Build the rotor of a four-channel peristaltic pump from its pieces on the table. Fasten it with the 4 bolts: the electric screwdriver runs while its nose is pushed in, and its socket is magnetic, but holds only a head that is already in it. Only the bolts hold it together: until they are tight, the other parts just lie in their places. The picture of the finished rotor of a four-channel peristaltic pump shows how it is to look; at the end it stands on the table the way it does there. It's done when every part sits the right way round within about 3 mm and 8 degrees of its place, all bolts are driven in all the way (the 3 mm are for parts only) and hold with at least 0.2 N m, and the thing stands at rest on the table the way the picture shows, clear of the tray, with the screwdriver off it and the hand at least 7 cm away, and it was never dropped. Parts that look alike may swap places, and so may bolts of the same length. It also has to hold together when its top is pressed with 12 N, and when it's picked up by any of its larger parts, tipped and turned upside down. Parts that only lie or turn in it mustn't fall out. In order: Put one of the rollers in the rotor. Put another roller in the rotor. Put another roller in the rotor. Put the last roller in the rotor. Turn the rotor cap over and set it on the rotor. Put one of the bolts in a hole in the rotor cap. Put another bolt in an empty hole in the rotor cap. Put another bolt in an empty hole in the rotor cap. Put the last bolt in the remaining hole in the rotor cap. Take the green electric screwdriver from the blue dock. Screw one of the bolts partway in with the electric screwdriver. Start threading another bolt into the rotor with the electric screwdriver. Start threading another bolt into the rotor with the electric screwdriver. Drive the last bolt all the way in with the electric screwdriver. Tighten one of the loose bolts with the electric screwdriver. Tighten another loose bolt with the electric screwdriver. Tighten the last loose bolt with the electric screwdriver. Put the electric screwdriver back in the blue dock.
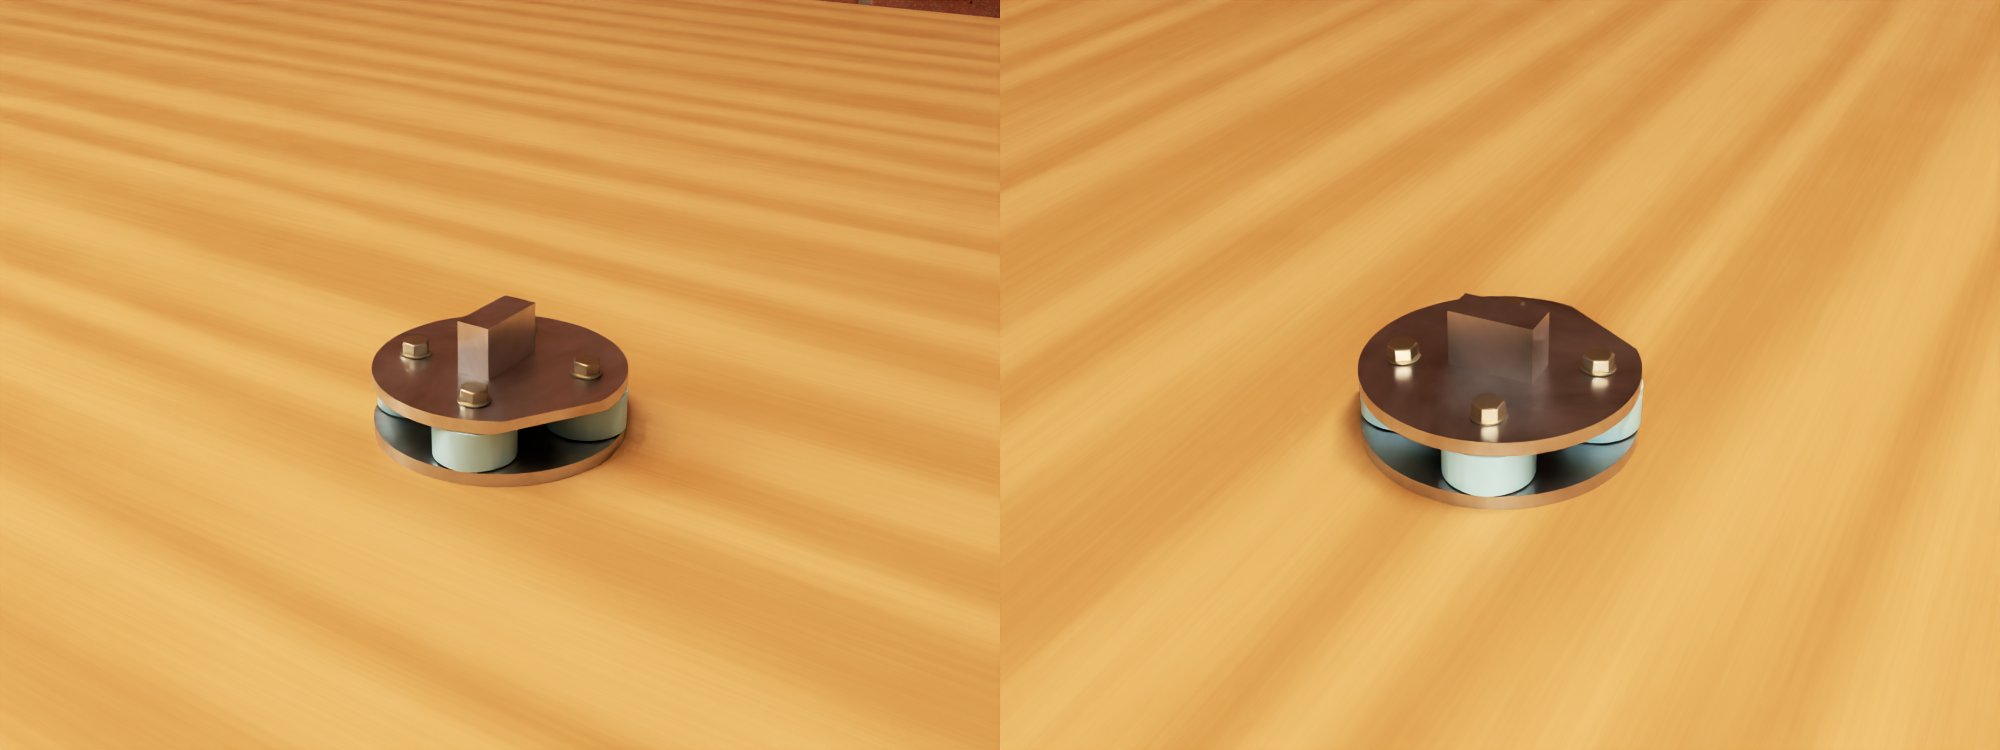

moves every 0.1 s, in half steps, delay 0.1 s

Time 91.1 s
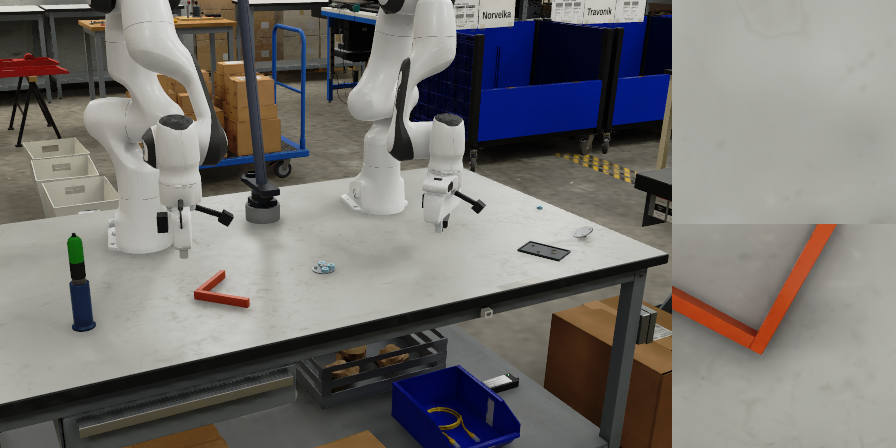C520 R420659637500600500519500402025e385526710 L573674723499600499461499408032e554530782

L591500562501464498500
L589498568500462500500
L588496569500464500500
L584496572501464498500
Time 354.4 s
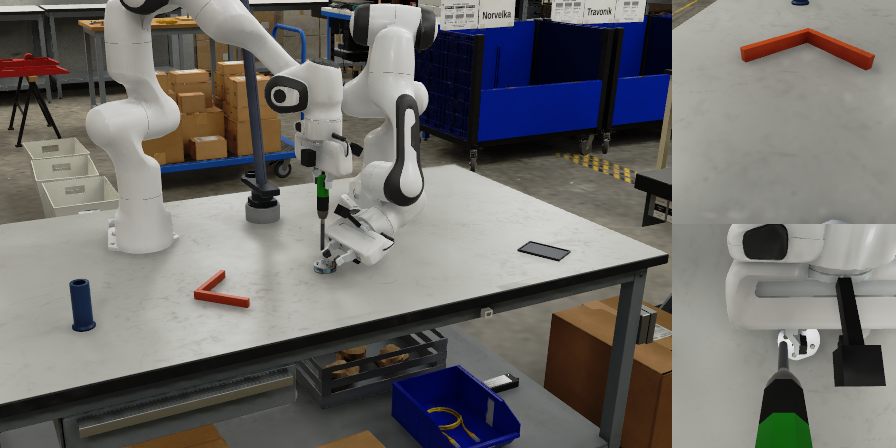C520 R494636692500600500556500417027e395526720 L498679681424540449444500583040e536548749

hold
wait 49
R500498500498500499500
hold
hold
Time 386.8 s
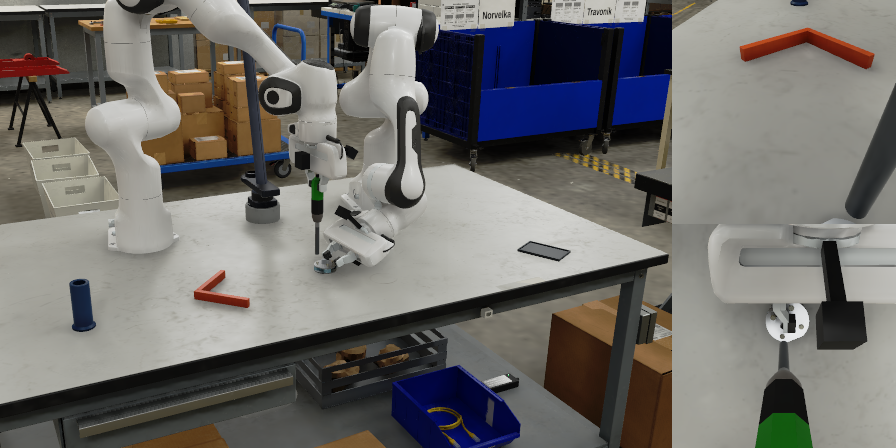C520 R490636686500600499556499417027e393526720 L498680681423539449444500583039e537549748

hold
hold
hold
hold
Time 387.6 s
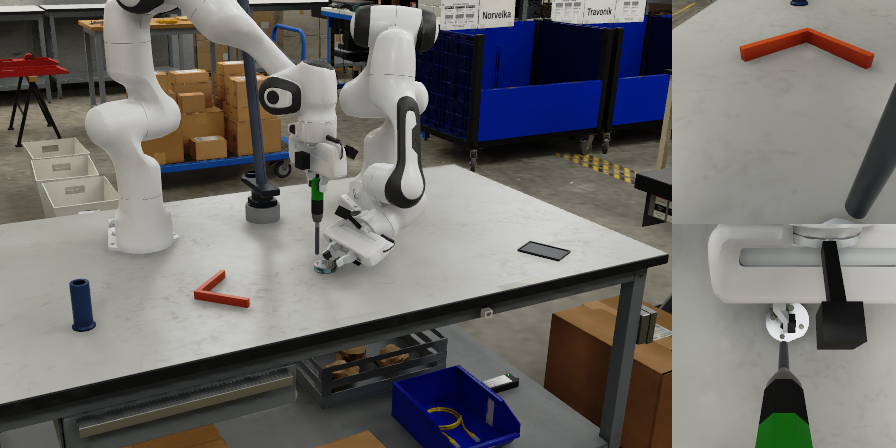C520 R490636686500600499556499417027e393526720 L498680681423539449444500583039e537549748

hold
hold
hold
hold
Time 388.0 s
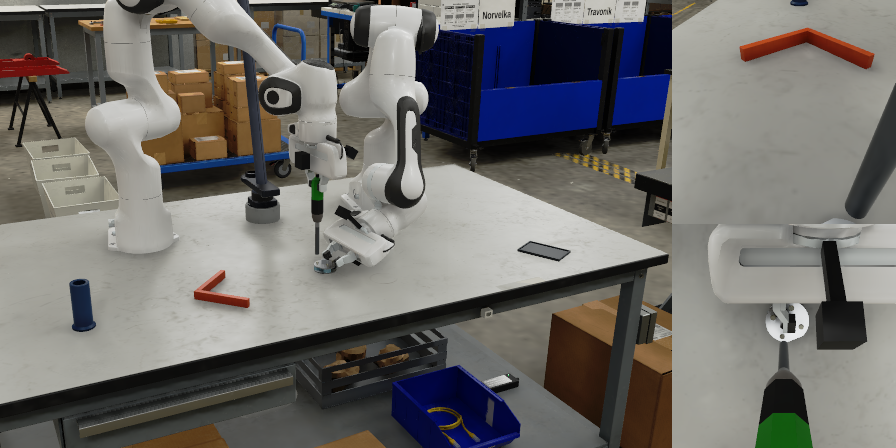C520 R490636686500600499556499417027e393526720 L498680681423539449444500583039e537549748

hold
hold
hold
hold
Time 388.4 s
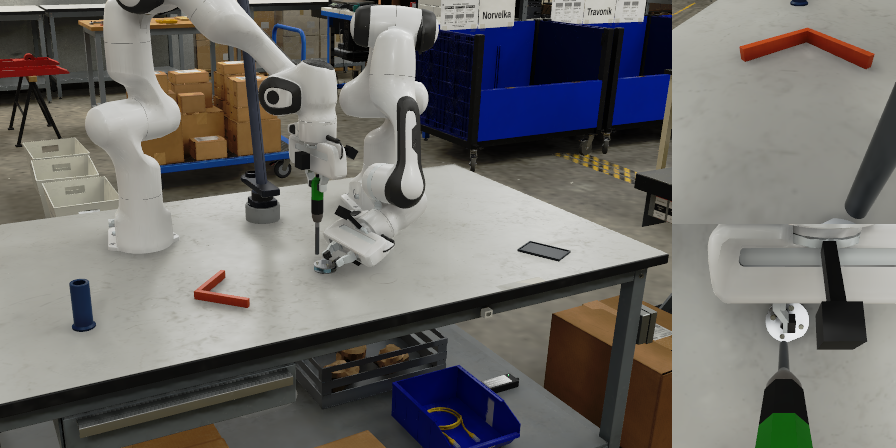C520 R490636686500600499556499417027e393526720 L498680681423539449444500583039e537549748

hold
hold
hold
hold
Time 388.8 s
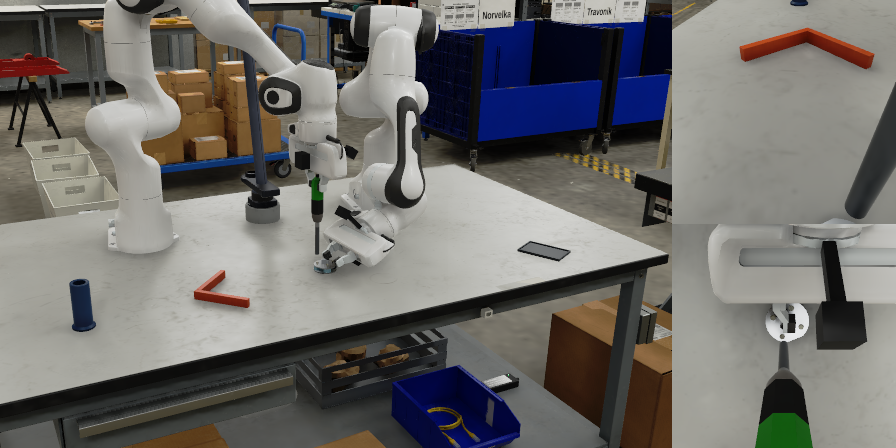C520 R490636686500600499556499417027e393526720 L498680681423539449444500583039e537549748

hold
hold
hold
hold
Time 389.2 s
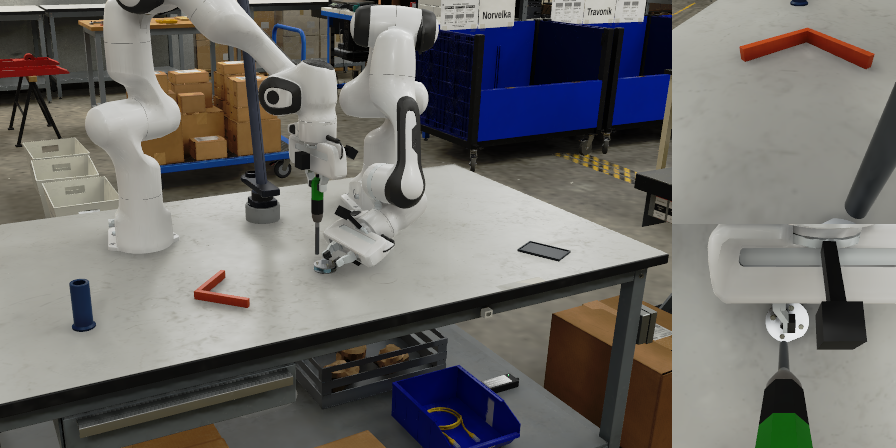C520 R490636686500600499556499417027e393526720 L498680681423539449444500583039e537549748

hold
hold
hold
hold
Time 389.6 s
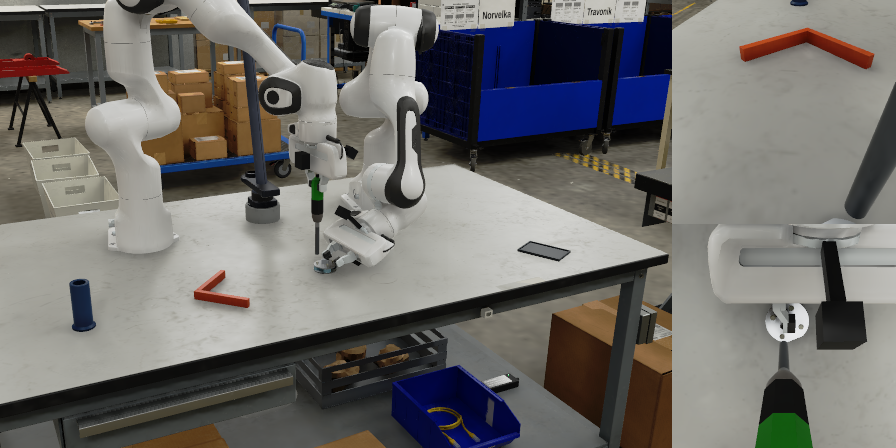C520 R490636686500600499556499417027e393526720 L498680681423539449444500583039e537549748

hold
hold
hold
hold
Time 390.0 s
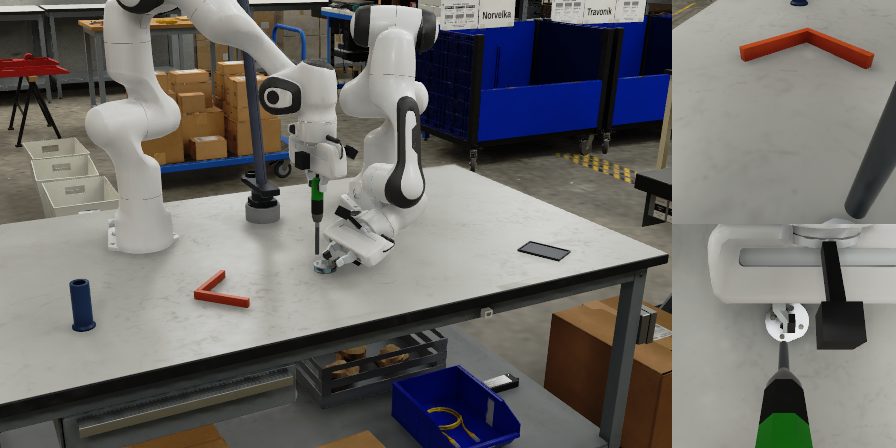C520 R490636686500600499556499417027e393526720 L498680681423539449444500583039e537549748

hold
hold
hold
hold
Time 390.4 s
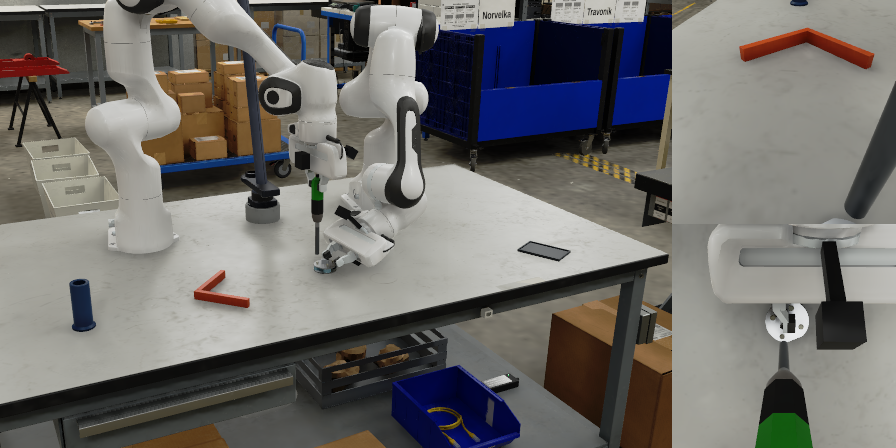C520 R490636686500600499556499417027e393526720 L498680681423539449444500583039e537549748

hold
hold
hold
hold
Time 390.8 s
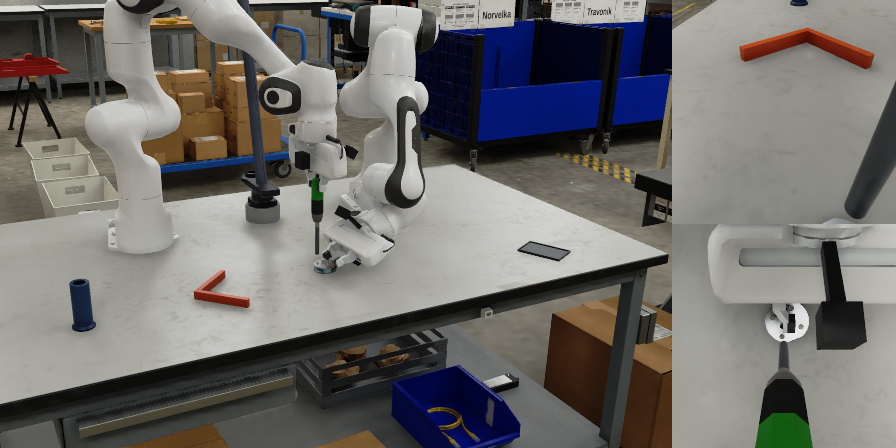C520 R490636686500600499556499417027e393526720 L498680681423539449444500583039e537549748

hold
hold
hold
hold
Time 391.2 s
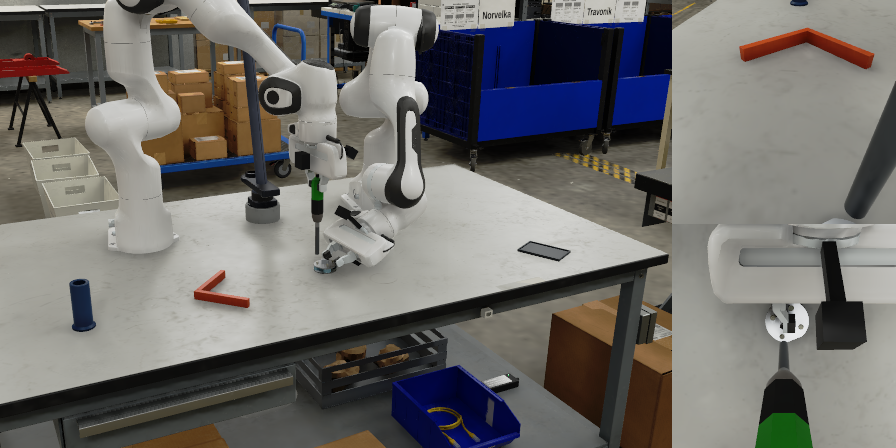C520 R490636686500600499556499417027e393526720 L498680681423539449444500583040e537549748

hold
hold
hold
hold
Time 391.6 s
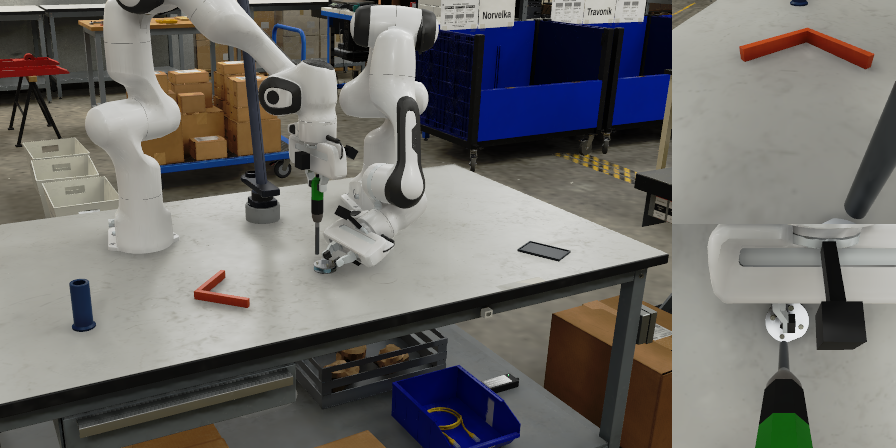C520 R490636686500600499556499417027e393526720 L498680681423539449444500583040e537549748

hold
hold
hold
hold
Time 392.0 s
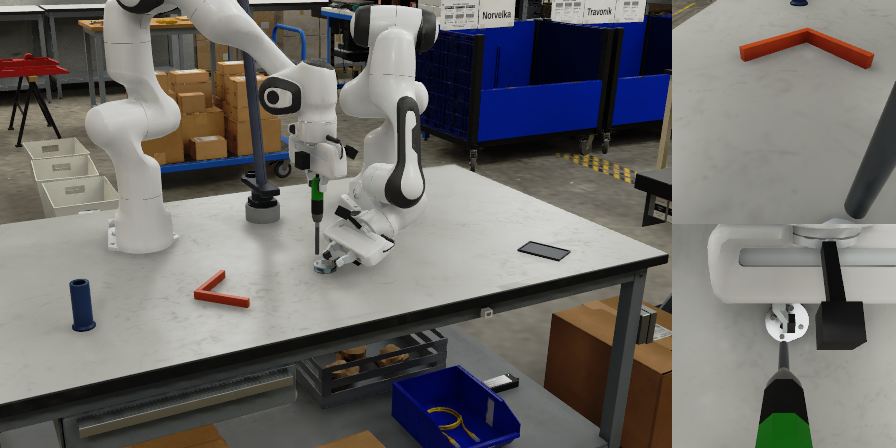C520 R490636686500600499556499417027e393526720 L498680681423539449444500583040e537549748

hold
hold
hold
hold
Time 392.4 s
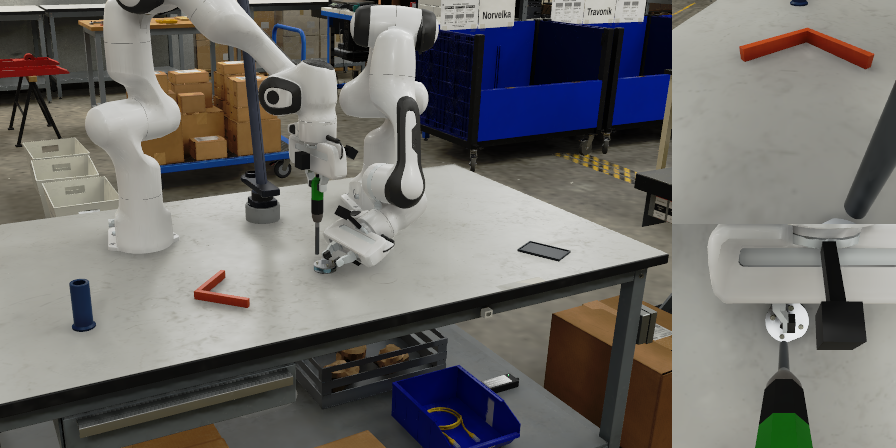C520 R490636686500600499556499417027e393526720 L498680681423539449444500583040e537549748

hold
hold
hold
hold
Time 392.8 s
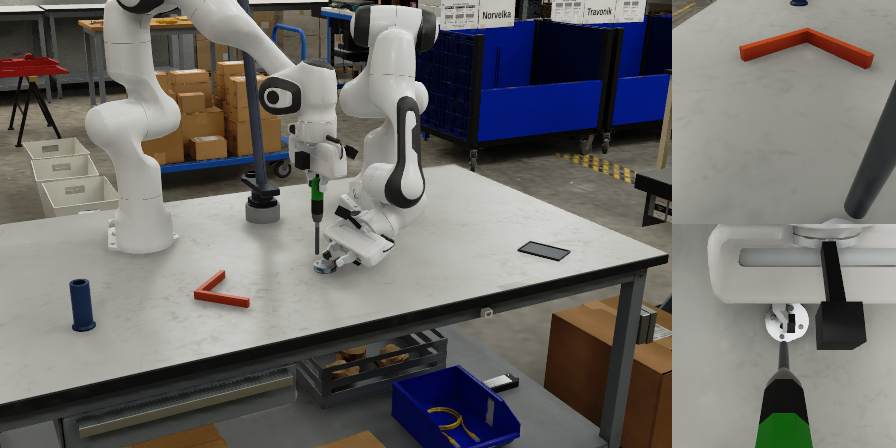C520 R490636686500600499556499417027e393526720 L498680681423539449444500583040e537549748

hold
hold
hold
hold
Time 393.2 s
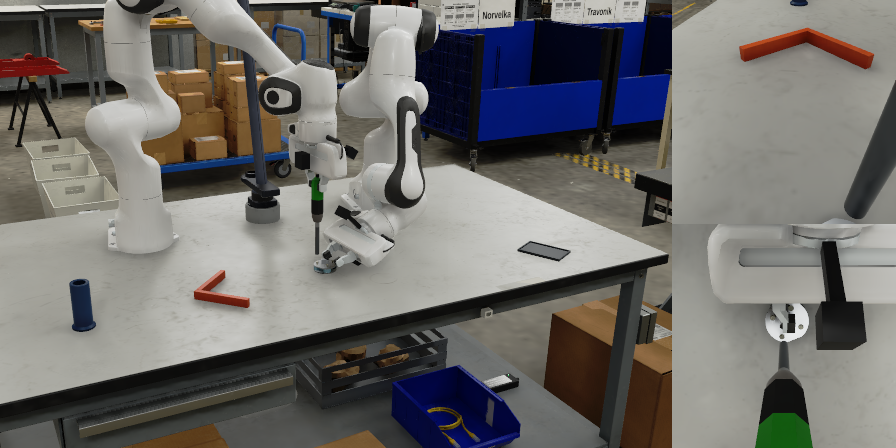C520 R490636686500600499556499417027e393526720 L498680681423539449444500583040e537549748

hold
hold
hold
hold
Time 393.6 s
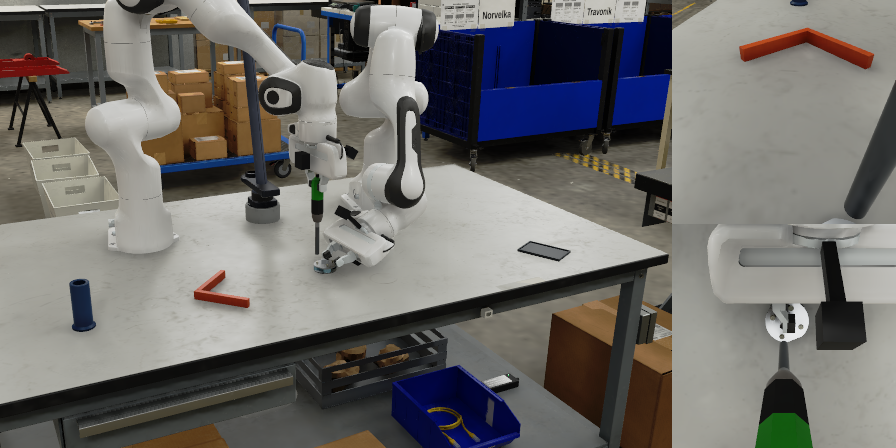C520 R490636686500600499556499417027e393526720 L498680681423539449444500583040e537549748

hold
hold
hold
hold
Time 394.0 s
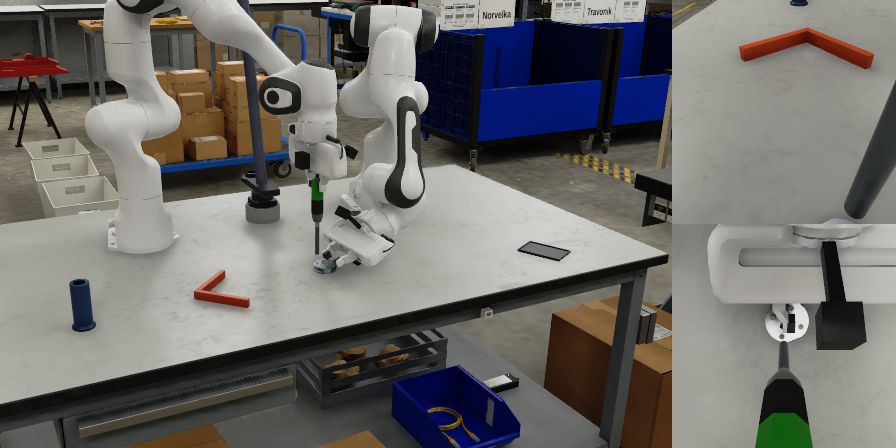C520 R490636686500600499556499417027e393526720 L498680681423539449444500583040e537549748

hold
hold
hold
hold
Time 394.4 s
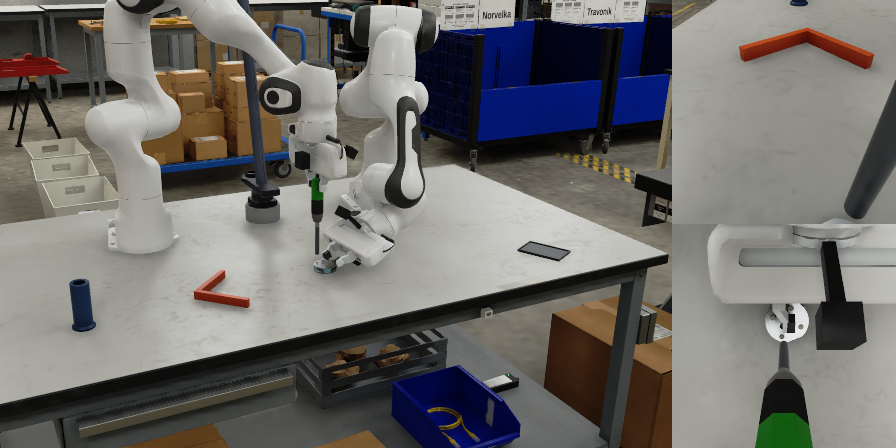C520 R490636686500600499556499417027e393526720 L498680681423539449444500583040e537549748

hold
hold
hold
hold
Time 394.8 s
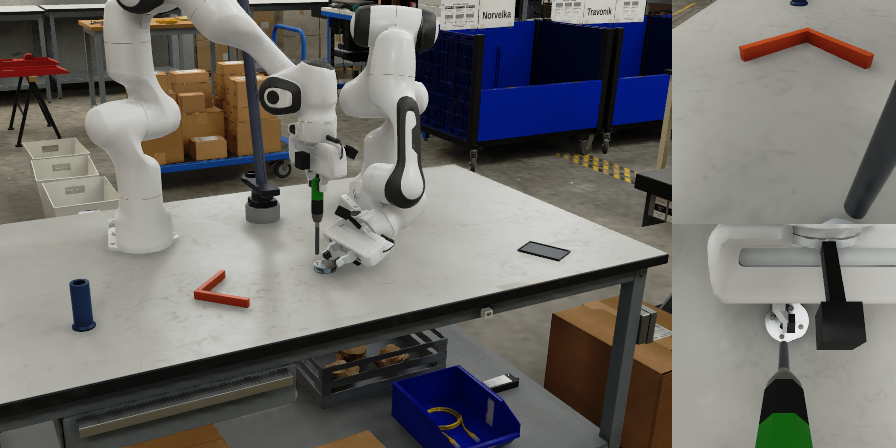C520 R490636686500600499556499417027e393526720 L498680681423539449444500583040e537549748

hold
hold
hold
hold
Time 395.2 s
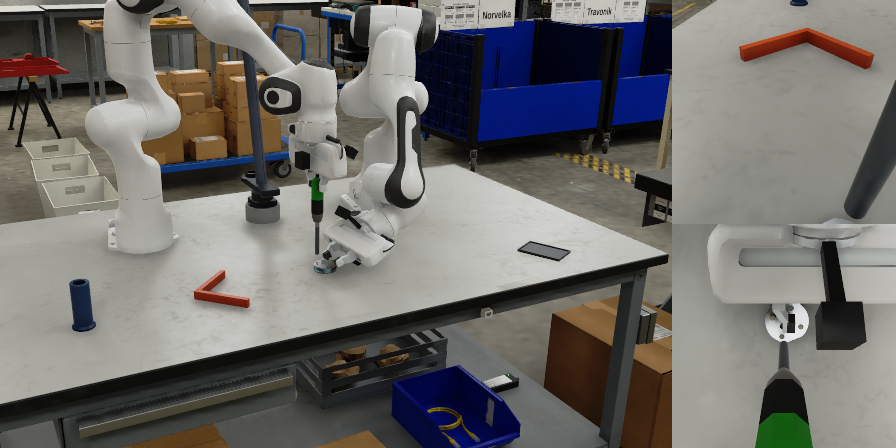C520 R490636686500600499556499417027e393526720 L498680681423539449444500583040e537549748

hold
hold
hold
hold
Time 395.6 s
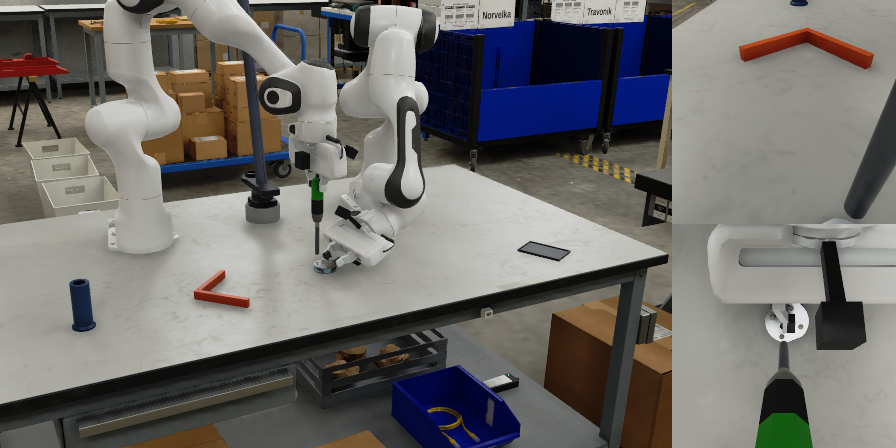C520 R490636686500600499556499417027e393526720 L498680681423539449444500583040e537549748

hold
hold
hold
hold
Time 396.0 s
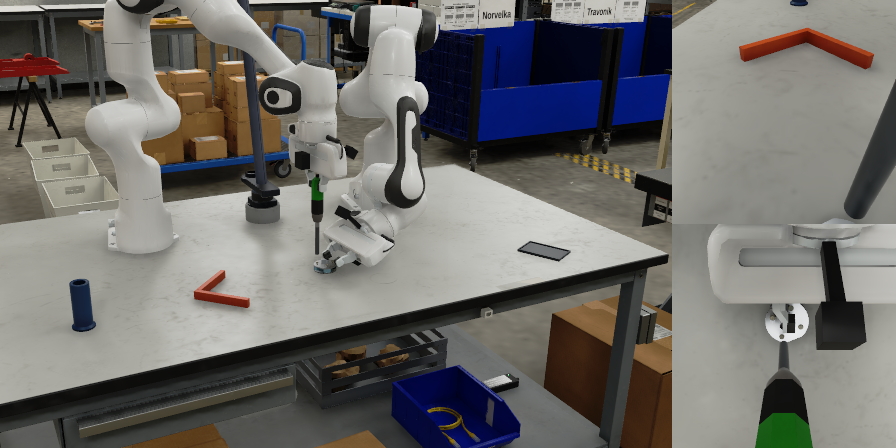C520 R490636686500600499556499417027e393526720 L498680681423539449444500583040e537549748

hold
R500502500 L500502500
R501510503 L500500500
R499516504 L500498500
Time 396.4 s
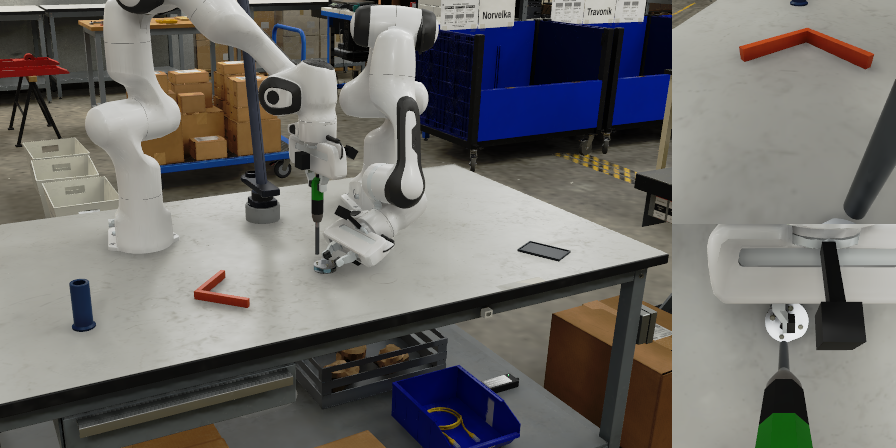C520 R490636686500600499556499417027e394526720 L498680681423539449444500583040e537549748

R499518504 L502496501
R501514503
R500510500 L501496498
R500506500
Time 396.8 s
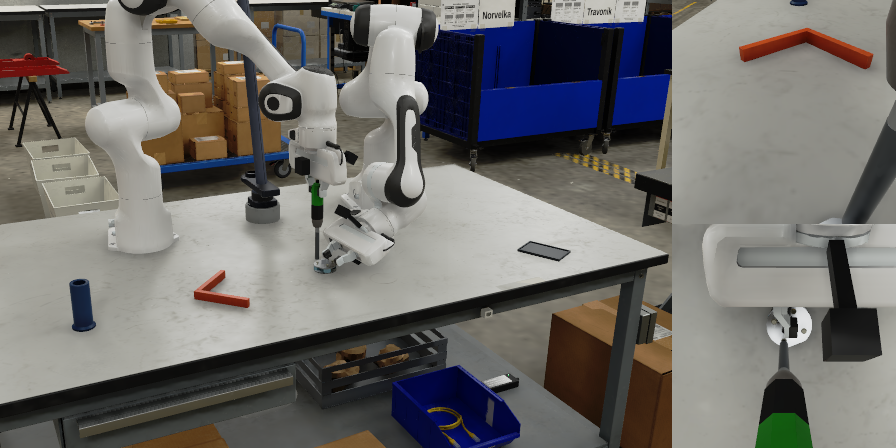C520 R490640686500600499556499417027e395526718 L498679681424539449444500583040e537549748

R500504500
R500504500
hold
R500502500
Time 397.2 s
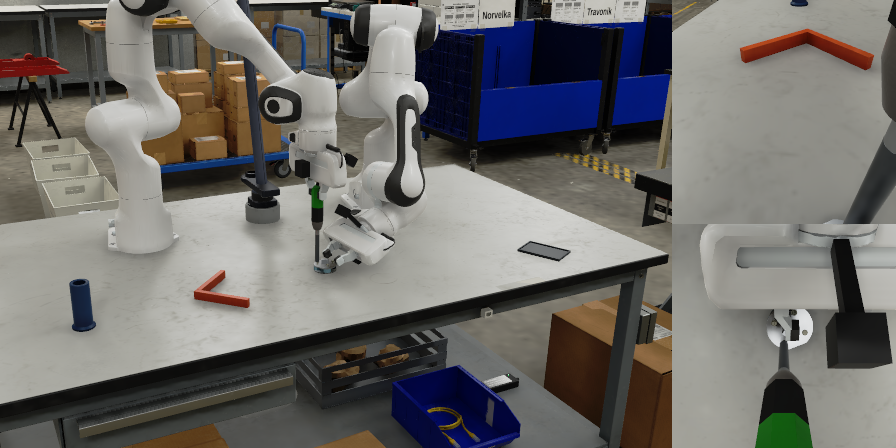C520 R490642686500600499556499417027e396527718 L498679681424539449444500583040e537549749

R500504500
R500504500
R501504498
R501504498
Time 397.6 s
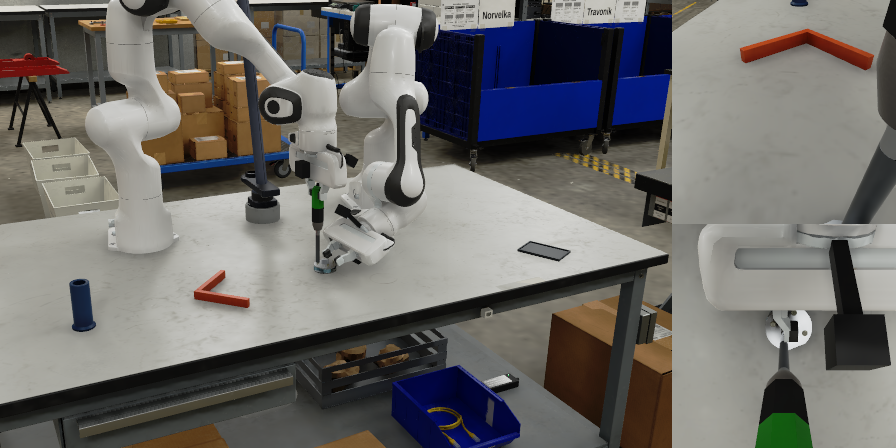C520 R491642686500600499556499417027e396527718 L498679681424539449444500583040e537549749

R501504498
R501504498
hold
R500506500 L500502500
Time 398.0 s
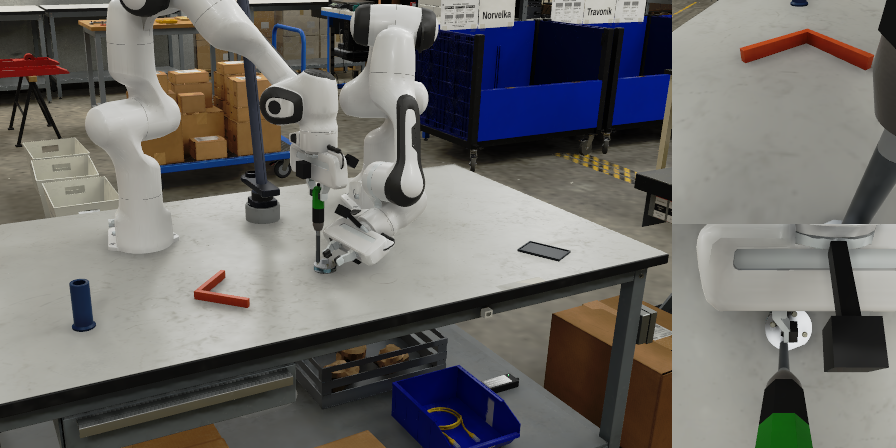C520 R491642686499600499556500417027e397527717 L498679681424539449444500583040e537549749

R499508502 L500504500
R499508502 L500504500
R499508502 L500504500
R497508501
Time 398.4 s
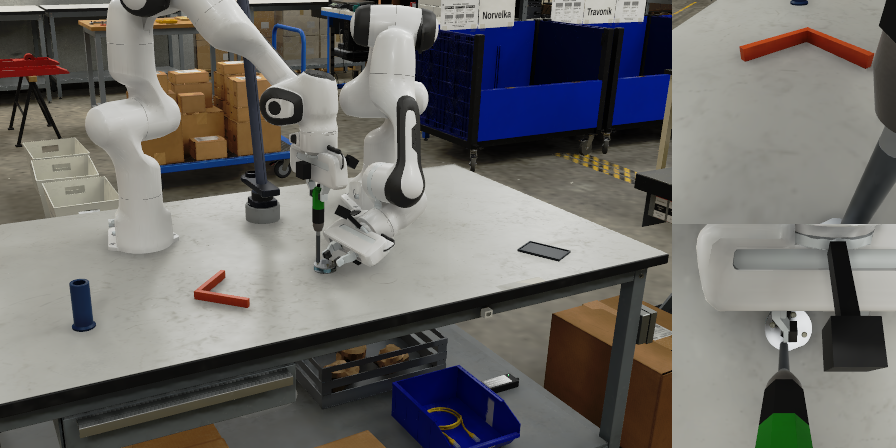C520 R491642686500600499556499417027e397527717 L498679681424539449444500583040e537549748

R498508499 L500504500
hold
hold
R500506500
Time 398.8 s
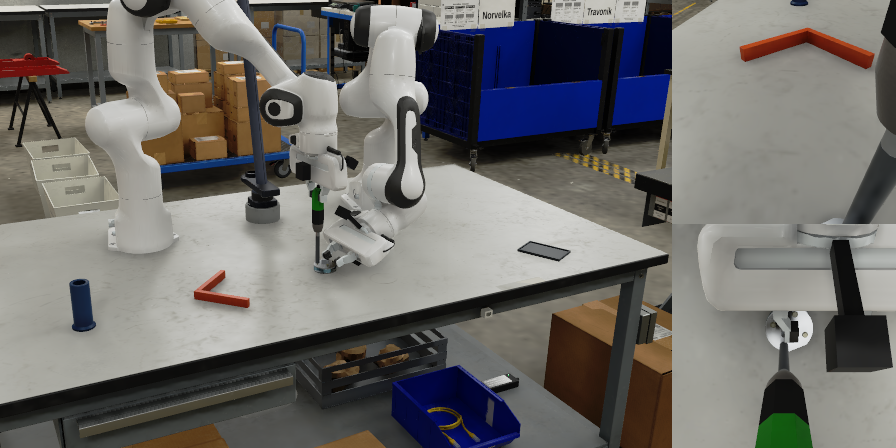C520 R491643686499600499556500417027e397527717 L498680681423539449444500583040e537549748

hold
hold
hold
hold
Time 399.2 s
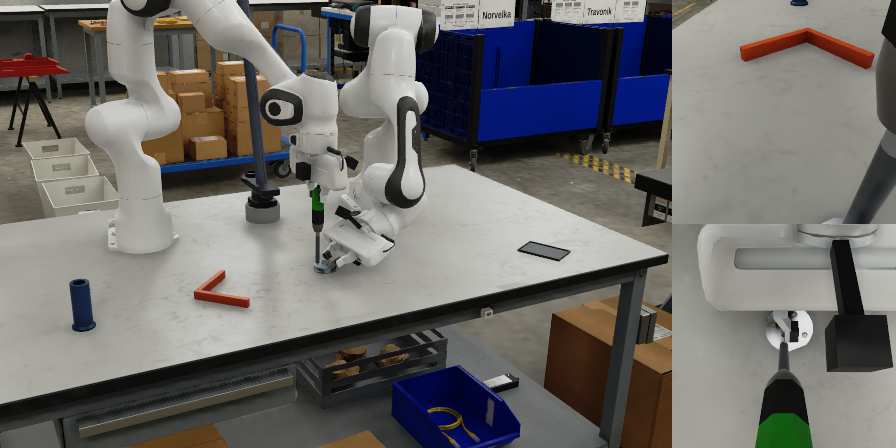C520 R491643686499600499556500417027e397527717 L498680681423539449444500583040e537549748

hold
hold
hold
hold
